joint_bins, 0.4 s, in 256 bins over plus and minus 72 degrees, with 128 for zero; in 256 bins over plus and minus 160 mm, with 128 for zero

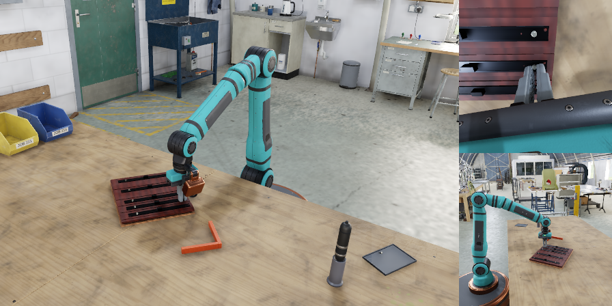R joints 2 1 116 -1 63 -68, 630 -24 37, -2 -2 -100, -92 39 1, 6. Base. Camera 1671 808 858, -77 -47 -43, -54 84 5

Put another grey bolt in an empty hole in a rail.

128 127 129 127 126 77 8 128 128 128
